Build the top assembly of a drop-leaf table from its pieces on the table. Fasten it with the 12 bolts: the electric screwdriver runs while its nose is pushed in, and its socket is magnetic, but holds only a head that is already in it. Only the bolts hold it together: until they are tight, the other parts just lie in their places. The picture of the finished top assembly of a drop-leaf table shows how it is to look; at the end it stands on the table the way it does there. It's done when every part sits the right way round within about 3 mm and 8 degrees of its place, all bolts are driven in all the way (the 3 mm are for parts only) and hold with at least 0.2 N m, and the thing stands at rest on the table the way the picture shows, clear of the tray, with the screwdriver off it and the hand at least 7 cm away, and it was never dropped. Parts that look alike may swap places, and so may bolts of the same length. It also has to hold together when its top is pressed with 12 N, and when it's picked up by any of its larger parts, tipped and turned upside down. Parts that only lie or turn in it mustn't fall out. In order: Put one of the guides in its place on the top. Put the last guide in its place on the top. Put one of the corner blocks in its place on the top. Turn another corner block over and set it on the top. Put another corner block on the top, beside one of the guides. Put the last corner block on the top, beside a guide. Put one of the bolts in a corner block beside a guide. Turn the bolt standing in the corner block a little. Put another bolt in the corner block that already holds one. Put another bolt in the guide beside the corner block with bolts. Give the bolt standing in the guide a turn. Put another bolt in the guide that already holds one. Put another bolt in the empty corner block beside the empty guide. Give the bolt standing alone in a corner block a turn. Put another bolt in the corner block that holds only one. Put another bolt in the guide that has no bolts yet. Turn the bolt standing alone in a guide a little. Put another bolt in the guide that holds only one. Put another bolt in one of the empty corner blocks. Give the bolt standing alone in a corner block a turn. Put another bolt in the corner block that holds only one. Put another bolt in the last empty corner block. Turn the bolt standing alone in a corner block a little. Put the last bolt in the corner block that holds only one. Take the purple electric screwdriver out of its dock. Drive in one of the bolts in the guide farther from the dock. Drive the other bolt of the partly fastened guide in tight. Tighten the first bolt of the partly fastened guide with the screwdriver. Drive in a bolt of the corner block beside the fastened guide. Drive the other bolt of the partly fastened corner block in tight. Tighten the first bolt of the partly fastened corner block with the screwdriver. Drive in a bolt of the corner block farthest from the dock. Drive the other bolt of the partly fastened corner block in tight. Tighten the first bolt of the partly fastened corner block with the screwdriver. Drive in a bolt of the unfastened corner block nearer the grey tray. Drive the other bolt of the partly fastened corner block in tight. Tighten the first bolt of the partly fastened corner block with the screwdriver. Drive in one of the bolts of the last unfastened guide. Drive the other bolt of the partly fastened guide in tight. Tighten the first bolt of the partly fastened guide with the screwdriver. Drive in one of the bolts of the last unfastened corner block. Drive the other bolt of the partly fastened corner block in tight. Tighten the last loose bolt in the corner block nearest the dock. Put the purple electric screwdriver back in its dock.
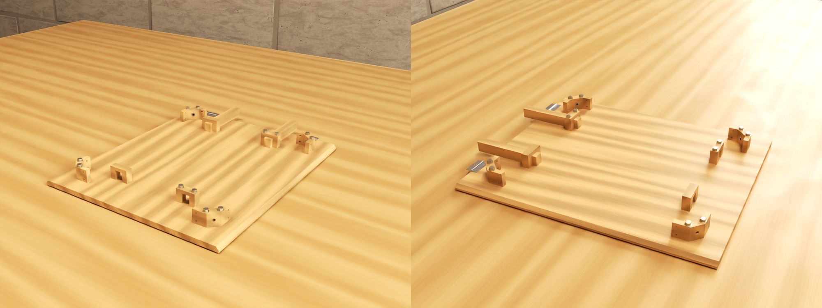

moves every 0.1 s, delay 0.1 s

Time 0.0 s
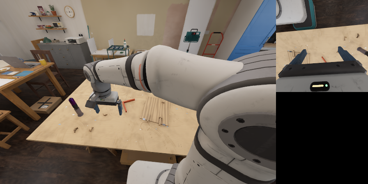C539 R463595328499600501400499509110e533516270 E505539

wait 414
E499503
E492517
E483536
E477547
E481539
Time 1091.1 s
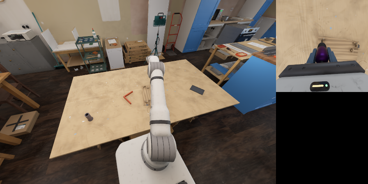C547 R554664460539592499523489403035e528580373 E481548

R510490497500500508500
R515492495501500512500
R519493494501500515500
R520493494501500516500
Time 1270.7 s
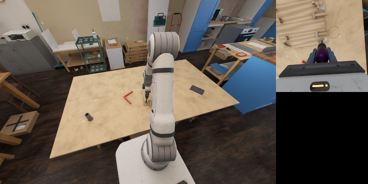C547 R523665397504600500499500400035e523533339 E481548

hold
R500503500
hold
R500504500
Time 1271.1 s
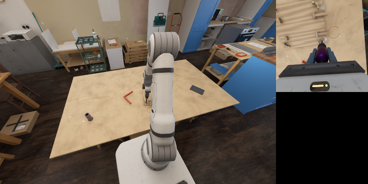C547 R523665397504600500499500400035e523533339 E481548

hold
hold
hold
hold
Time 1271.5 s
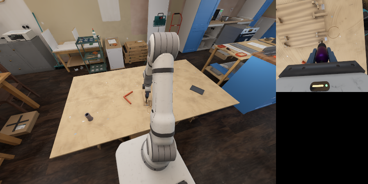C547 R523665397504600500499500400035e523533340 E481548

hold
hold
R500503500
hold
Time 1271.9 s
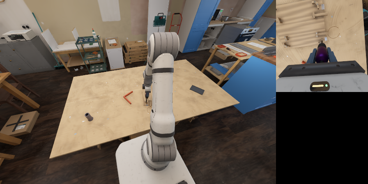C547 R523665397504600500499500400035e523533340 E481548

R500504500
hold
hold
hold
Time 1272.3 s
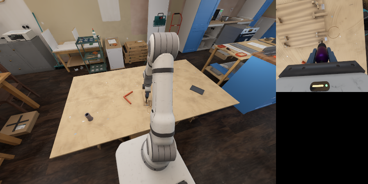C547 R523666397504600500499500400035e523534340 E481548

hold
hold
hold
R500504500
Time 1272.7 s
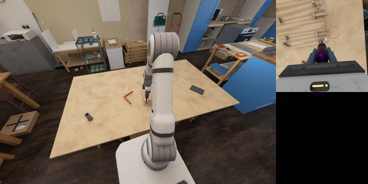C547 R523666397504600500499500400035e523534340 E481548

hold
hold
hold
hold
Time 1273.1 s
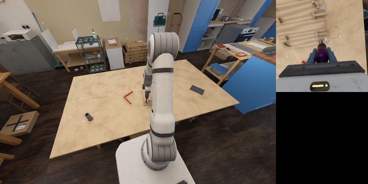C547 R523666397504600500499500400035e523534340 E481548

hold
R500504500
hold
hold
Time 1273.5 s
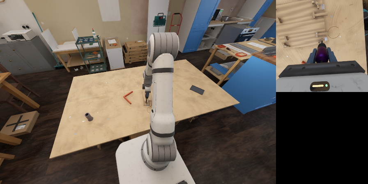C547 R523666397504600500499500400035e523534340 E481548

hold
hold
R500503500
R500501500
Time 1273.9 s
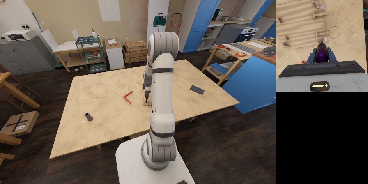C547 R523666397504600500499500400035e523534340 E481548

R500499500
R500498500
R500499500
hold
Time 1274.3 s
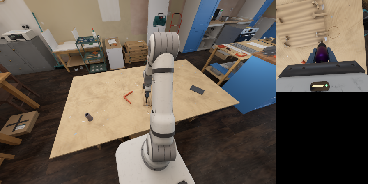C547 R523665397504600500499500400035e523533339 E481548

hold
hold
hold
hold
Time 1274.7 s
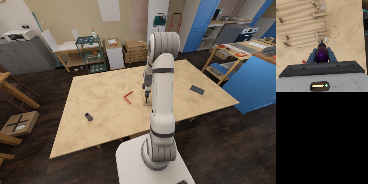C547 R523665397504600500499500400035e523533339 E481548

R502500501499500502500
R503500502498500503500
R506500504496500505500
R507500505495500506500
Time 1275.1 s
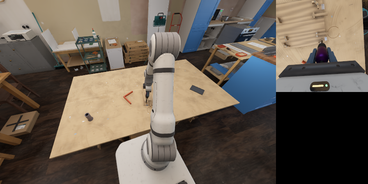C547 R524665397501600498499498400035e524534339 E481548

R509501506494500507500
R510501506495500507500
R510501506495500507500
R510502507495500506500
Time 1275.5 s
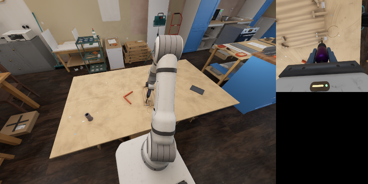C547 R528665400489599490500490400035e529537343 E481548

R510502507494500506500
R510502507494500506500
R510502507495500506500
R509502506496500506500
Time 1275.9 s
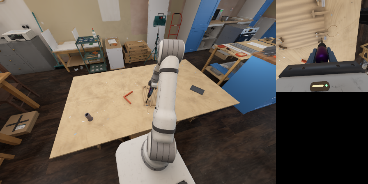C547 R531666402479596481502481402035e534542349 E481548

R507500505497500504500
R505499504498500502500
R502497502499500502500
R501496501
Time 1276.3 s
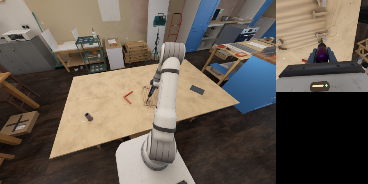C547 R534667404473594477503477403035e537546352 E481548

R501492500499500501500
R500490500
R498488499501500499500
R495489498503500497500
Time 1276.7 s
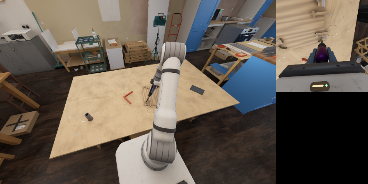C547 R534664405472593476503476403035e538546352 E481548

R488490495505500493500
R482492493507500490500
R478493492509500488500
R477493492510500487500
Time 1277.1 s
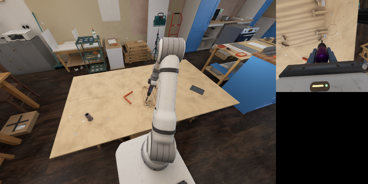C547 R530661403481597483501483402035e533540346 E481548

R477493493510500488500
R479494493509500489500
R485498494506500492500
R490502496504500495500
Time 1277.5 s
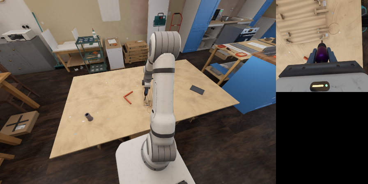C547 R520658400499600498499498400035e523532338 E481548

R495502499
R498500500501500499500
hold
hold
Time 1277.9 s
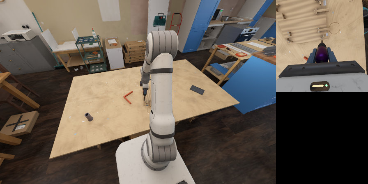C547 R518659399503600500499500400035e521532337 E481548

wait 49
R502501499
R506504499
R508506499
R507505499
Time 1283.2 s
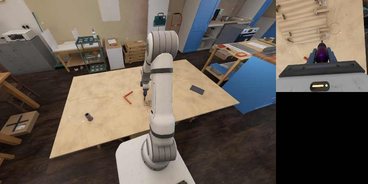C547 R519660399503600500499500400035e521532337 E481548

R504503499
R501502499
R500501499
R500501499
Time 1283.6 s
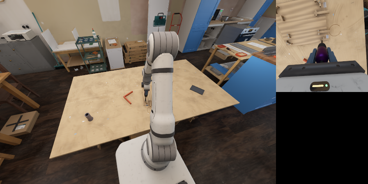C547 R521662399503600500499500400035e522533339 E481548

hold
R500501500
R500501500
R500501500
